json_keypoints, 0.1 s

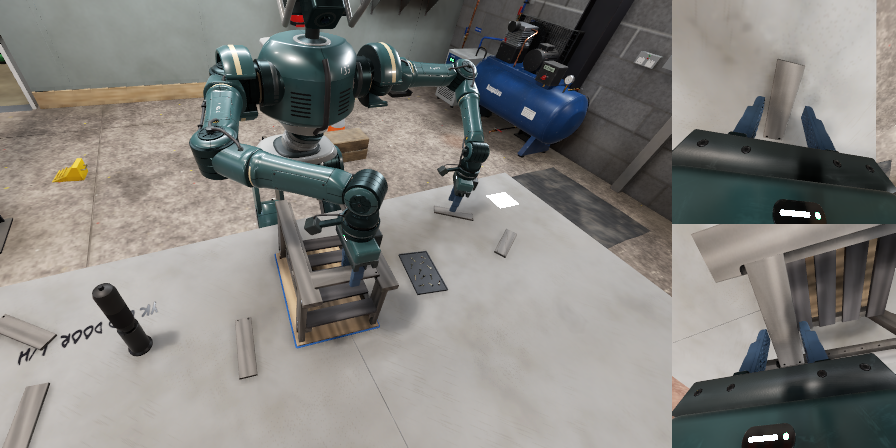R 575 -110 209, 0 1 -100, -99 12 0, 42. L 319 451 46, 0 0 -100, -81 59 1, 52. Base. Camera 918 -358 735, -63 36 -69, 41 91 10
{"right": {"points": [574.8, -111.9, 329.3, 606.1, -113.9, 209.4, 544.5, -106.4, 209.2]}, "left": {"points": [319.1, 450.7, 165.8, 289.4, 472.6, 46.0, 348.0, 430.1, 45.6]}, "base": [0.0, 0.0, 0.000]}

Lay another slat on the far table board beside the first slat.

{"left": {"points": [320.9, 450.7, 143.8, 291.4, 472.7, 24.0, 349.9, 430.0, 23.6]}, "base": [-0.1, -0.2, 0.000]}
